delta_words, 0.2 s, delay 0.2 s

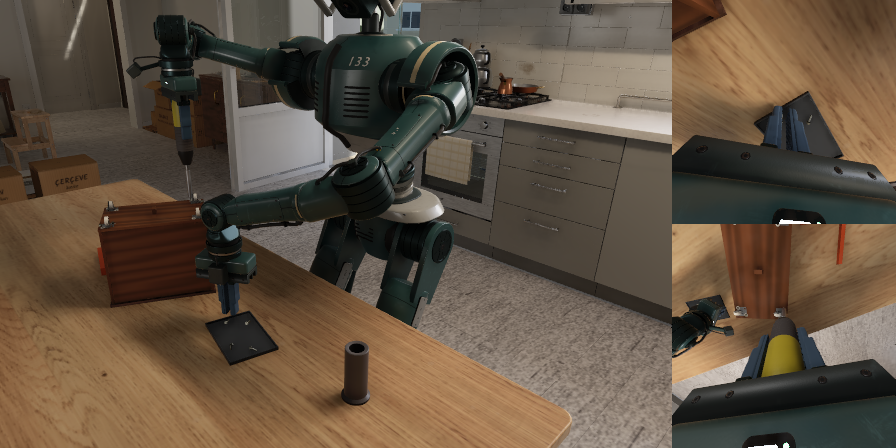R -337 231 1104, 0 100 0, -54 0 84, 37. L -214 547 887, 1 100 0, 97 -1 -26, 8. Base. Camera 577, 0 38 93, 100 -1 0

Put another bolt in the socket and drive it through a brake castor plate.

R left 1 down 4 near 1 tipaway 0 close 36 L right 0 open 1 B500500500
